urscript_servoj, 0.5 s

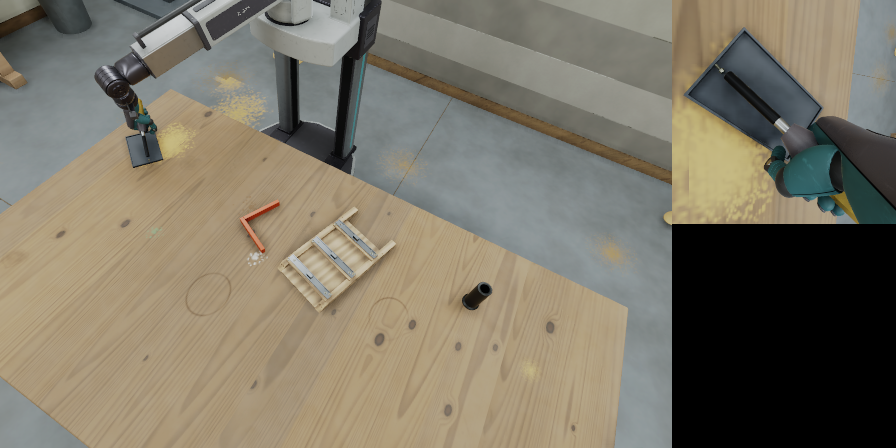R joints 20 77 158 -13 -88 21, 561 -212 34, -66 27 -70, 45 -60 -66, 0, tips 36 64 103, 19 31 73, 5 29 74, -8 26 68, -20 28 67. Torso joints 660. Base. Camera 1118 742 943, -50 -21 -84, -49 87 7
servoj([0.3443, 1.3361, 0.158, -0.2286, -1.5332, 0.3722])
rq_move(255)
set_thumb([0.036, 0.064, 0.103])
set_index([0.019, 0.031, 0.073])
set_middle([0.005, 0.029, 0.074])
set_ring([-0.008, 0.026, 0.068])
set_little([-0.020, 0.028, 0.067])
set_torso([0.660])
set_base([0.000, 0.000, 0.0000])

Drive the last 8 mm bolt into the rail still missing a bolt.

servoj([0.3383, 1.3270, 0.158, -0.2263, -1.5246, 0.3880])
set_thumb([0.034, 0.066, 0.102])
set_index([0.020, 0.030, 0.066])
set_middle([0.005, 0.029, 0.073])
set_ring([-0.009, 0.027, 0.059])
set_little([-0.018, 0.029, 0.053])
set_base([0.000, 0.000, -0.0001])
